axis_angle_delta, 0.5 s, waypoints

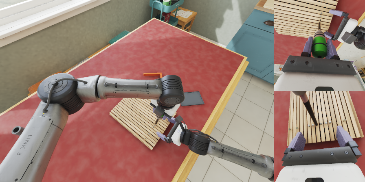R 403 -150 48, 54 66 -53, 78 -63 0, 94. L 427 -107 198, 0 0 -100, -63 -77 0, 38. Base. Head 0 58. Camera 229 0 681, 54 0 -84, 0 -100 0

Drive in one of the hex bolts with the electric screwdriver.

right position: 0.0 0.0 -0.1; rotation: -0.39 0.91 -0.14 0.1
left position: 0.1 -0.1 -0.1; gripper: 2.8
base: 0.0 0.0 0.0
head: -0.1 0.0
